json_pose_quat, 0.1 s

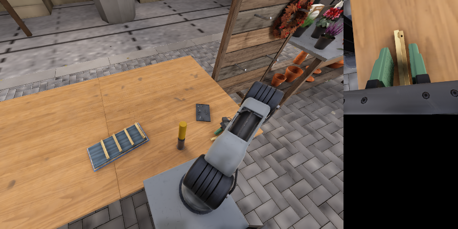R 282 -281 24, 2 76 -65, 100 -2 0, 26. Base. Camera 9 138 774, 56 -23 -79, -38 -92 0
{"arm": {"position": [0.282, -0.281, 0.024], "rotation": [0.295, -0.649, -0.633, -0.300], "gripper": 0.026}, "base": [0.000, 0.000, 0.000]}

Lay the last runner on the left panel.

{"arm": {"rotation": [0.294, -0.650, -0.634, -0.300], "gripper": 0.022}}
